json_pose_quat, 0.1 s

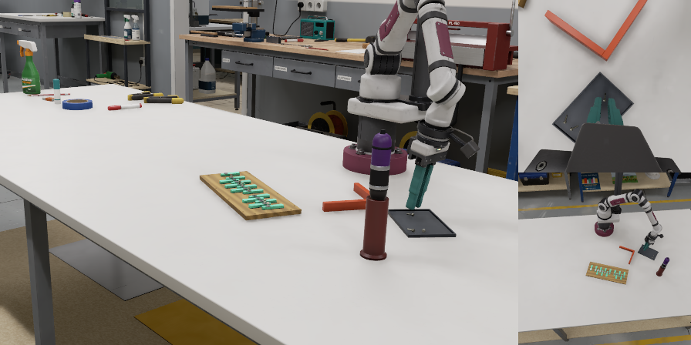R 257 307 795, 1 -19 -98, -100 -3 0, 11. Camera 1346 1030 1213, -64 -71 -27, -75 66 2
{"arm": {"position": [0.257, 0.307, 0.795], "rotation": [0.064, 0.713, -0.695, 0.069], "gripper": 0.011}}

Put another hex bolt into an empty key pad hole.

{"arm": {"position": [0.255, 0.308, 0.787], "rotation": [0.066, 0.711, -0.697, 0.069]}}
